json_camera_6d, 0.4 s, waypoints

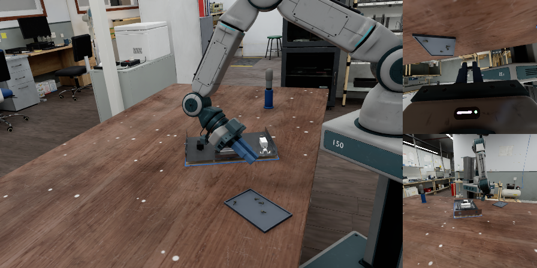R 141 66 849, 69 69 -21, 59 -37 72, 12. Base. Camera 497, -7 -91 -40
{"arm": {"position": [0.141, 0.066, 0.849], "rotation": [-0.416, 0.621, 0.664, 0.592, -0.369, 0.716], "gripper": 0.012}, "base": [0.000, 0.000, 0.000]}

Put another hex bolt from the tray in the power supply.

{"arm": {"position": [0.145, 0.151, 0.751], "rotation": [-0.342, 0.730, 0.592, 0.526, -0.373, 0.764], "gripper": 0.012}, "base": [0.000, 0.000, 0.000]}
